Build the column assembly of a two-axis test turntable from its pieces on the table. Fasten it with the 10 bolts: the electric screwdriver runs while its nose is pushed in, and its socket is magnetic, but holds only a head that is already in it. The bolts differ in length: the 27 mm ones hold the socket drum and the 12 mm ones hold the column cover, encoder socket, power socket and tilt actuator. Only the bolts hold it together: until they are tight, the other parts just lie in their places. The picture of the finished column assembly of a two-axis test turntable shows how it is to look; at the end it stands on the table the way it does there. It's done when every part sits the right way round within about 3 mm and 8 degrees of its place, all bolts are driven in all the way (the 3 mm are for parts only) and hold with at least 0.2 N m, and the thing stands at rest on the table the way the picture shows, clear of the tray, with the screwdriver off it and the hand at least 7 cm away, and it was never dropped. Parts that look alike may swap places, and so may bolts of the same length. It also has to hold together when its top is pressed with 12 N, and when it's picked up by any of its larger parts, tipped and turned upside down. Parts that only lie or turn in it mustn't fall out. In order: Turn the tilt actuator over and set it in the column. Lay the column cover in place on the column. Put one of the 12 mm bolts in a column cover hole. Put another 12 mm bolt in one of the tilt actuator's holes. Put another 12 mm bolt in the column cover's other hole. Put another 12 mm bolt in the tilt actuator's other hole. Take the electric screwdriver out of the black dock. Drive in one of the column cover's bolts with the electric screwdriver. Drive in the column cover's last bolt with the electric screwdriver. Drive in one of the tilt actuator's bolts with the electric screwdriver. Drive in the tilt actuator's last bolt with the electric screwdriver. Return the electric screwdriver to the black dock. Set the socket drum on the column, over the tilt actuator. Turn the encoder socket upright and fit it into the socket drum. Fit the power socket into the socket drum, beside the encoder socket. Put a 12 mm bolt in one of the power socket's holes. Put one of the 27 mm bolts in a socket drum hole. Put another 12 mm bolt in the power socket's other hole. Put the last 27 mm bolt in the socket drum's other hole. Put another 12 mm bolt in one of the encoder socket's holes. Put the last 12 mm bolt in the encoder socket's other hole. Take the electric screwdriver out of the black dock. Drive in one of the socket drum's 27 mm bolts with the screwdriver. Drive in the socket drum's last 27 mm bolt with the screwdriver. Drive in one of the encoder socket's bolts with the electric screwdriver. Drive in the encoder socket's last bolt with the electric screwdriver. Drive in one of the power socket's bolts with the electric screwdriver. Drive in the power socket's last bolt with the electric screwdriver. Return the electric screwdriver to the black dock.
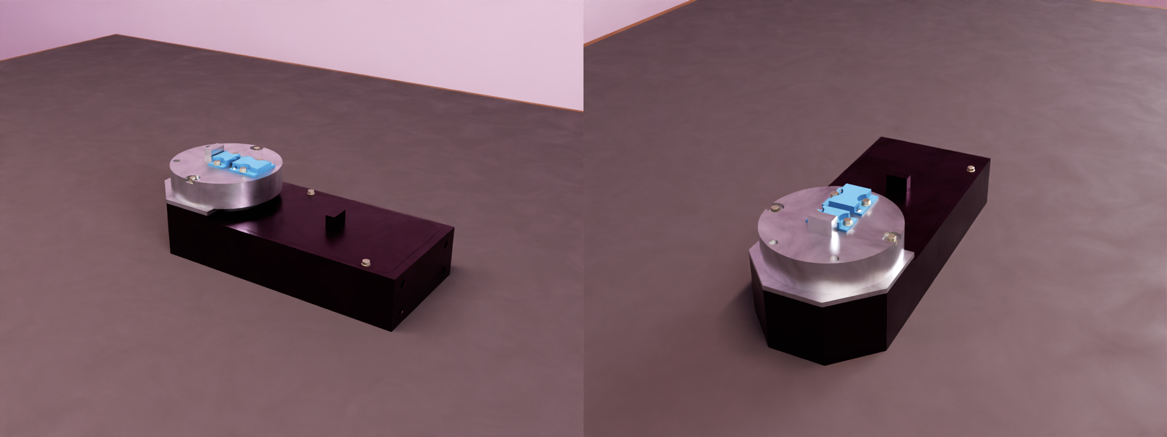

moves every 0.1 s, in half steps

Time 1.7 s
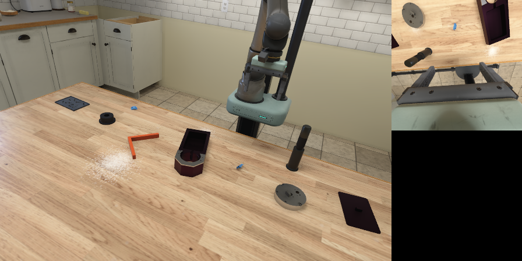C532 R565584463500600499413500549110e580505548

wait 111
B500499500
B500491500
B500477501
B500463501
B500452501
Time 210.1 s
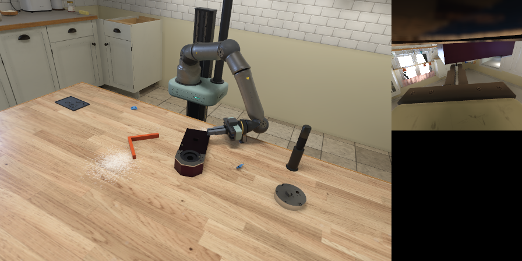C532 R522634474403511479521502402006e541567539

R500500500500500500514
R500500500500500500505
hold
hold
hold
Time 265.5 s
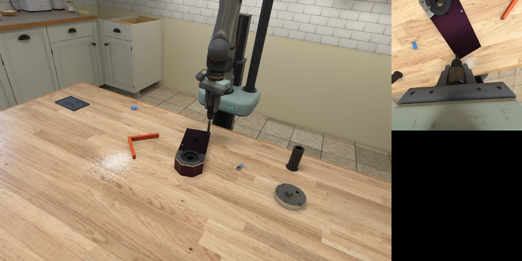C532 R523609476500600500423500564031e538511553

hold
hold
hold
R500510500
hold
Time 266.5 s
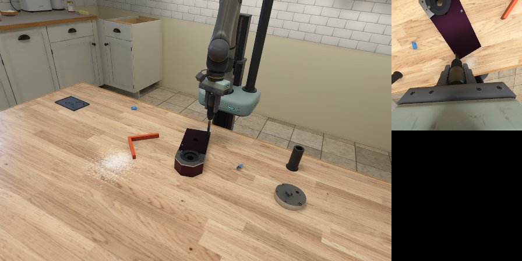C532 R523610476500600500423500564031e538511553

R500512500
hold
hold
hold
R500510500
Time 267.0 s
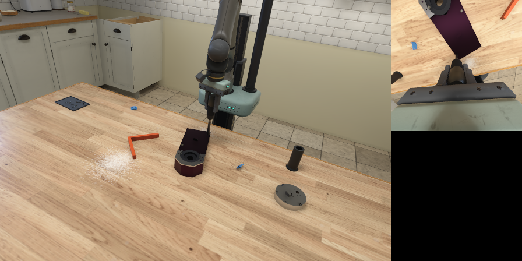C532 R523610476500600500423500564031e538511553

hold
R501510502
hold
hold
hold
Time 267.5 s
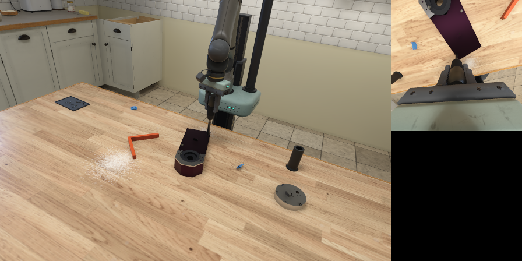C532 R523610476500600499423500564031e538511553

R502510499
hold
R501510502
R501510502
R500510500
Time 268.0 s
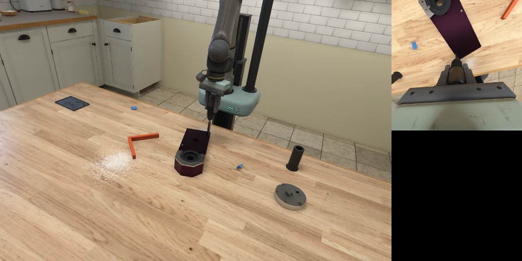C532 R523610476499600499423500564031e538511553

hold
hold
hold
hold
hold
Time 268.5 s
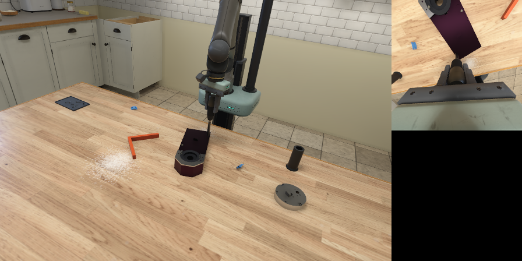C532 R523610476500600499423500564031e538511553

hold
hold
hold
R500510500
hold
R499512498
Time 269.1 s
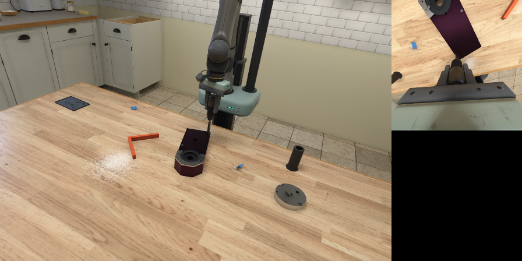C532 R523610476500600499423500564031e538511553

hold
hold
hold
hold
hold
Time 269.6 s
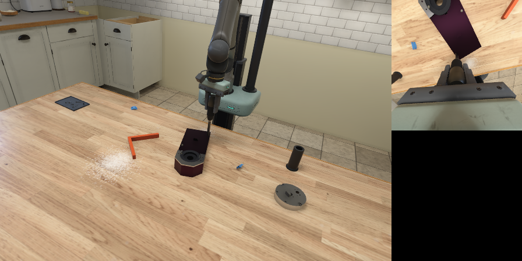C532 R523610476500600500423500564031e538511553

R500514500
hold
hold
hold
hold
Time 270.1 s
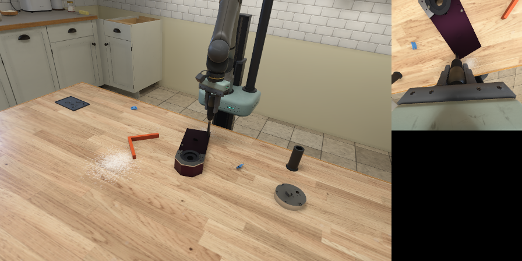C532 R523610476500600500423500564031e538511553

hold
hold
hold
hold
R500510500
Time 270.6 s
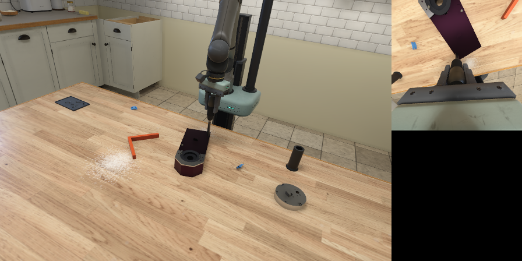C532 R523610476500600500423500564031e538511553

R500506500
R500496500
R498484501
R497478500
R494470495
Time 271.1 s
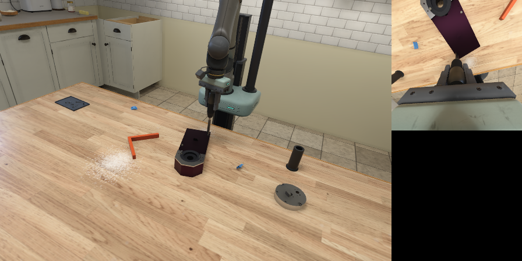C532 R523606476500600499423500564031e538511554

R481476481
R468486466
R447494452
R432498441
R427500434
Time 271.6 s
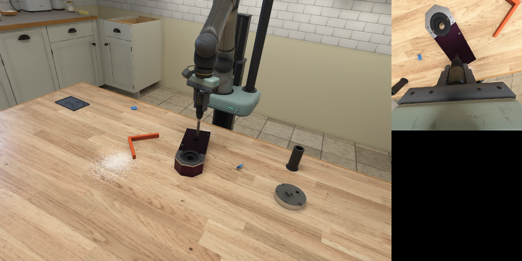C532 R509604464500600500423500564031e533516545

R432500433
R440502445
R449504460
R467504475
R485506486
